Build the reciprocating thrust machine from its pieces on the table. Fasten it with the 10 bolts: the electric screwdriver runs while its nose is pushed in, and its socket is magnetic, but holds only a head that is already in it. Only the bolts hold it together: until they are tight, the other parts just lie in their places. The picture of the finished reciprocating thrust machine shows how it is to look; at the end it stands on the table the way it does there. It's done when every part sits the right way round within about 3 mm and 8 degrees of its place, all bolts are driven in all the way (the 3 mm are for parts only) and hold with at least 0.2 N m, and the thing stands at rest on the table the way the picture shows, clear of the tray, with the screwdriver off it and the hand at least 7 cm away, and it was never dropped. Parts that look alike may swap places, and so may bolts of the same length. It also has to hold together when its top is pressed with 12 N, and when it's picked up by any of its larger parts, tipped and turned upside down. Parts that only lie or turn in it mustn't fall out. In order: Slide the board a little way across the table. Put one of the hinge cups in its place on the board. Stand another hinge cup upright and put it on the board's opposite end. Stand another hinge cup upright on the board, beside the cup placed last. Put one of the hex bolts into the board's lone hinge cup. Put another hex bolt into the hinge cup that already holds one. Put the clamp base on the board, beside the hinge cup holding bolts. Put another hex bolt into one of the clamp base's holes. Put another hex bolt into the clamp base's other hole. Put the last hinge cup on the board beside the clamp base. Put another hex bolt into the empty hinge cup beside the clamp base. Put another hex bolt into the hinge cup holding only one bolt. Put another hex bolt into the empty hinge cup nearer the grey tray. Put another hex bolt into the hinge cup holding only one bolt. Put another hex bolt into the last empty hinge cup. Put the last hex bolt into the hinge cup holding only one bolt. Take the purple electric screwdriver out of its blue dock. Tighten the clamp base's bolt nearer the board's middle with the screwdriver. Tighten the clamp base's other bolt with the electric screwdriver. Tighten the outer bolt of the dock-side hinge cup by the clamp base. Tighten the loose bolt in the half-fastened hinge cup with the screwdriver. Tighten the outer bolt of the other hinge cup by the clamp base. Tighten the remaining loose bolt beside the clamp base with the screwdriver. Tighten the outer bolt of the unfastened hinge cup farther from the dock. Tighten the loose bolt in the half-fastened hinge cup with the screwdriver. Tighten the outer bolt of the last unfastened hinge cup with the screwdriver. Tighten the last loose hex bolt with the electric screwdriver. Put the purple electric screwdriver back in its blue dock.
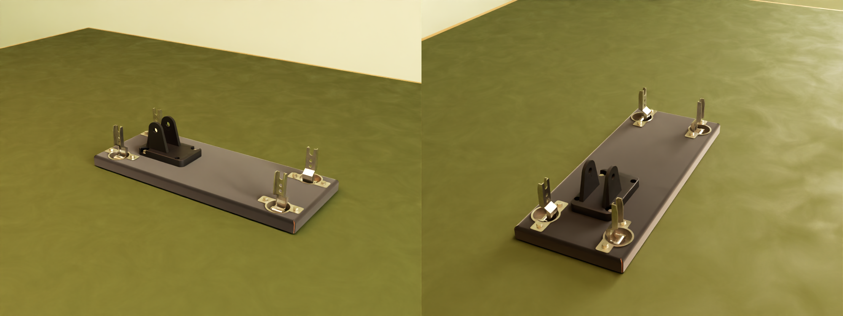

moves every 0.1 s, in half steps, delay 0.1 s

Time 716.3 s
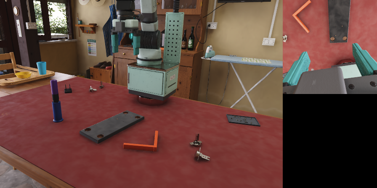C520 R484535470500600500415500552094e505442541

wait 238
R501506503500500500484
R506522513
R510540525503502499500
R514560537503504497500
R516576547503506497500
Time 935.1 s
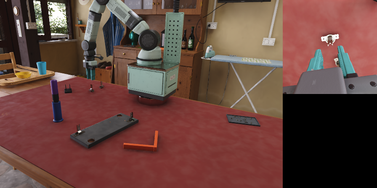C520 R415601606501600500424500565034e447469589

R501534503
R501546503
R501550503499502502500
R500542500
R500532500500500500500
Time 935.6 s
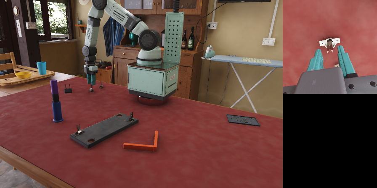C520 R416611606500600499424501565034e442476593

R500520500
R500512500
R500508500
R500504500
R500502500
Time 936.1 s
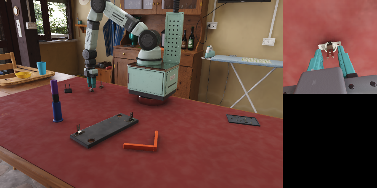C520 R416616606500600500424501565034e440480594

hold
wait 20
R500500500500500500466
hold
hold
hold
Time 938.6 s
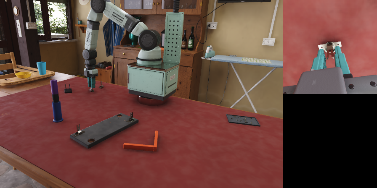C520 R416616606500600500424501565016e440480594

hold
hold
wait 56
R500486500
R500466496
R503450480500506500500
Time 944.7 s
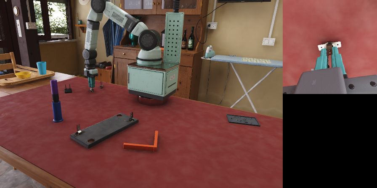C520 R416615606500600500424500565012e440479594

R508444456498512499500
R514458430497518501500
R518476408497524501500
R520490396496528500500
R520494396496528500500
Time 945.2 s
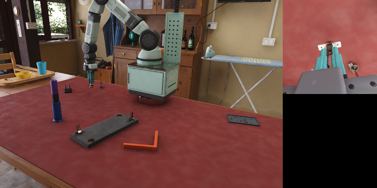C520 R418604592499600499433501574012e446469583

R518494396496528499500
R518494396494528498500e507492426
R518494398494528498500
R520494398494526498500
R522494397495526496500
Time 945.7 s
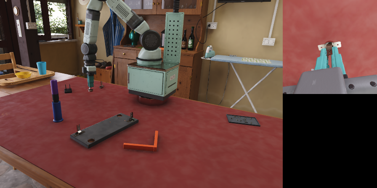C520 R424602565499600495455504589012e448465564

R521494399496528494500
R521494395496528494500
R521494395498526495500
R521494395498526495500
R518494396496528494500
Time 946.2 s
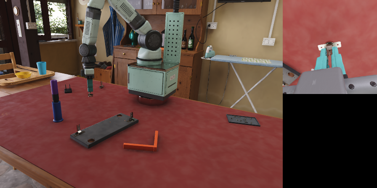C520 R429600537502600492479508597012e454465543

R519496394496528494500
R520496396498528493500
R522494397498526493500
R520492396498526493500
R520494396500528494500
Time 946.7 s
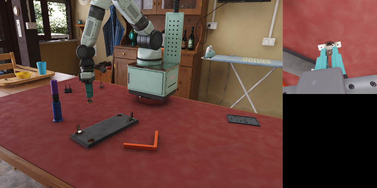C520 R435599509505599489505510599012e465467523

R520496396501528492500
R521496395501528492500
R521494395501526492500
R521496395501526492500
R521496395501528492500
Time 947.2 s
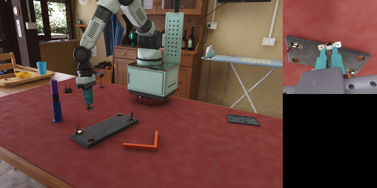C520 R440598481510599489530508595012e478473507

R520496396500528494500
R520496396501528492500
R519496400503526493500
R517496404503526493500
R515502422502522494500
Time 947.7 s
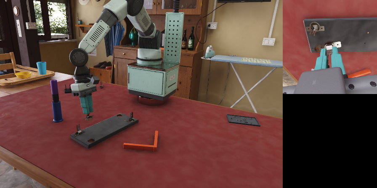C520 R445597453514598488553503585012e487484495

R512512445500516496500
R508528467499510497500
R503540480
R502542490
R499534497
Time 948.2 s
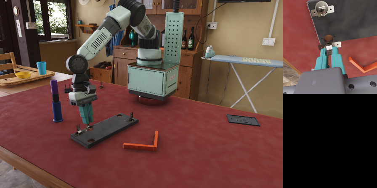C520 R448602440516598487564500577012e488494490

R500524500
R500516500
R500510500
hold
R500502500
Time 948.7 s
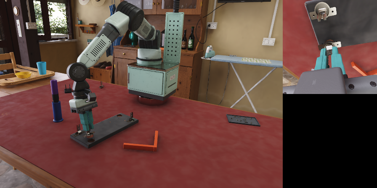C520 R448608439516598487564500577012e487499488

hold
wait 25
R503502499
R504504495
R507506494502502501500
R507506494
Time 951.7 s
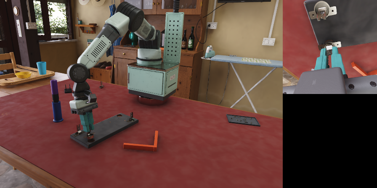C520 R449609439516598487564500577012e487500488

R505506493
R501506496e504510495
R503508499
R502508501
R500508500
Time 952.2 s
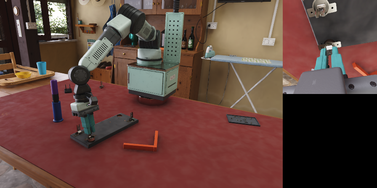C520 R450611438515598488564500577012e488501487

R500506500
R500504500
R499504502
R497504503
R497504503503500503500
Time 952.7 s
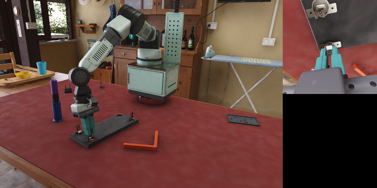C520 R450612438516598487564500577012e488502487

R497504503506500507500
R500502500509500510500
R500502500512500513500
R503502499511500515500
R503502497510500512500
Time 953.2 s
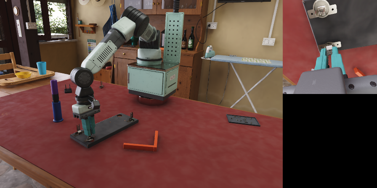C520 R450612438508600495564499577012e492504485

R503502497511500511500
R503504497507500509500
hold
R503506499
R503506499
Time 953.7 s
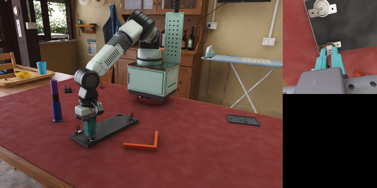C520 R450613437500600501565500576012e499507483

R503506499
R501504498
R501504498
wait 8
R501504498500500500514
R501504498500500500510
hold
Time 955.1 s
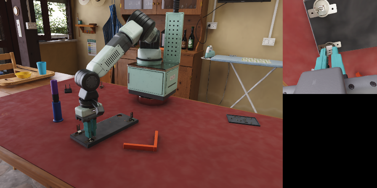C520 R450614437500600501564499576020e499508483

R500502500
hold
hold
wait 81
R500490500
R500472500
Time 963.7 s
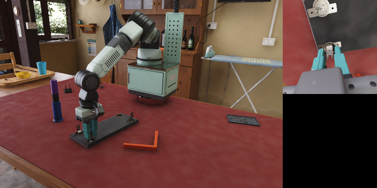C520 R450614437500600501564499576022e499508483

R507456503500496500500
R519452507500490500500
R540464513500476500500
R564484522500462500500
R586498528500452500540
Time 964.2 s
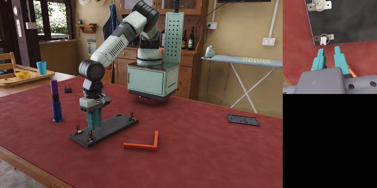C520 R456605439500600500555500584022e502499485

R595502532502446501540
R599500533503444499540e551458517
R599500533501444498540
R598502535500444500540
R600502536500444500540
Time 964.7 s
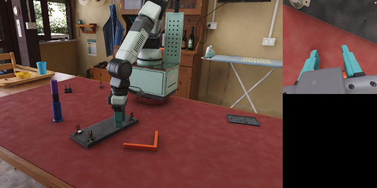C520 R482605448500600500507500600057e515486489

R600502536502442501529
R598500535502444501500
R598500535501444498500
R600500534501444498500
R600500534500444500500
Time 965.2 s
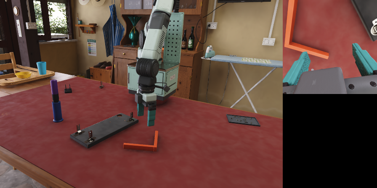C520 R508605458500600500455500589094e525477495

R600502534500444500500
R600502536502444501500
R599500533502444501500
R600500534501442498500
R599500533501442498500
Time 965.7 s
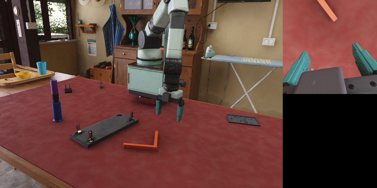C520 R538605467499600500414499550094e540473502

R600500534500442500500
R602500535500444500500
R598500535500446500500
R602500535500442500500
R600500534500442500500
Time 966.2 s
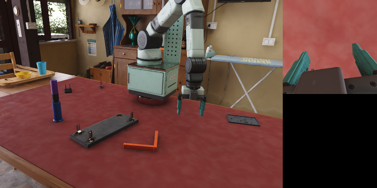C520 R562605476499600500400499505094e551473508

R600502534501444498500
R600502534501444498500
R599502533500444500500
R600502534500444500500
R602502535500442500500
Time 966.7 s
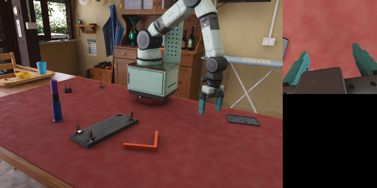C520 R588606485499600500411499454094e564475515

R600500534500442500500
R600500534500442500500
R600500534500444500500
R596502535500446500500e539528521
R585500530501452498500
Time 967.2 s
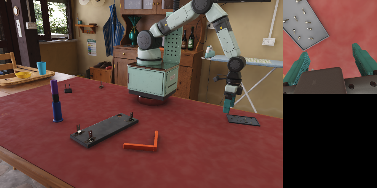C520 R615606494499600500447499415094e575481521

R566500523501462498500
R544500515500476500500
R529500509500484500500
R518502505500490500500
R511502504500494500500
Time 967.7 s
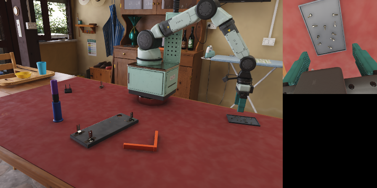C520 R629606499499600500472500404094e581486524

R507500503500496500500
hold
hold
R500500500
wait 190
R501500498498500495460
R504500495494502483460
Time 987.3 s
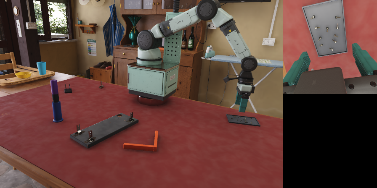C520 R630606499500600500474500403094e582487524

R505502491488506470460
R509502486481510454460
R511500483477512442460
R511500483477512436460
R510498485477510436500
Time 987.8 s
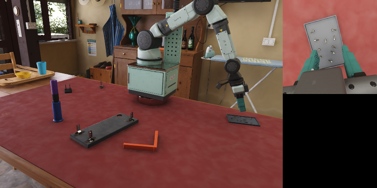C520 R632607496536592484466497406044e577481523

R509498486479510438500
R509500486483508444500
R507508488488506463500
R506516490493504478500
R508522490
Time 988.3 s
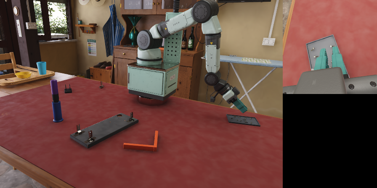C520 R635608492571563467458500409014e575492513

R505524491499500497500
R504518495
R503512499
R503508499
hold
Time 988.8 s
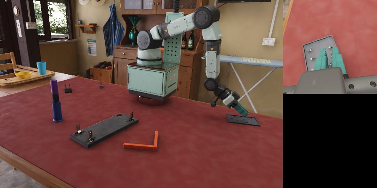C520 R636612491571562467458500409014e576496511

hold
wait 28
R503506499
R507520498500498500500
R510530497
R508528495
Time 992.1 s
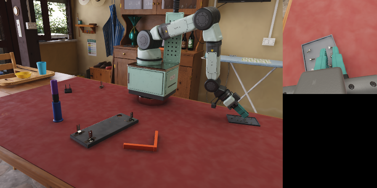C520 R637615490572562468459500409014e577500510

R508522497
R505514498
R503510499
R503506499
hold
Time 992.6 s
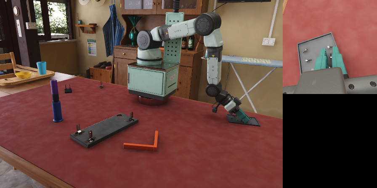C520 R638620490572562468459500409014e578504510

hold
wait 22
R500500500500500500486
hold
hold
hold
